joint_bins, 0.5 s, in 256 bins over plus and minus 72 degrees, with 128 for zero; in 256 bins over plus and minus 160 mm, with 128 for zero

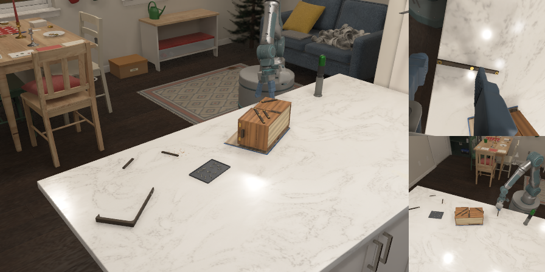R joints 83 17 130 24 27 13, 129 -420 800, 20 -10 -97, 87 -44 22, 85. Torso joints 34. Base. Camera 555 -2456 1674, -33 82 -47, 93 36 -1

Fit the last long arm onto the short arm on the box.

128 130 128 130 126 126 241 128 128 128 128
